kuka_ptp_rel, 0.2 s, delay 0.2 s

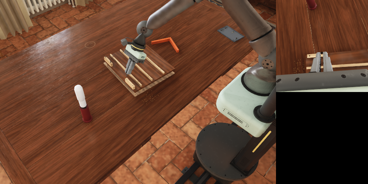R joints -1 52 44 91 -7 32 -48, 528 404 117, -4 53 -85, 99 -12 -12, 6. Torso joints 488. Base. Camera -113 934 963, 47 -43 -77, -68 -73 0

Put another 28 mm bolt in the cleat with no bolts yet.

PTP_REL {A1 -0.04, A2 0.42, A3 -0.14, A4 -0.10, A5 -0.12, A6 -0.23, A7 -0.16}
GRIP(0.0)
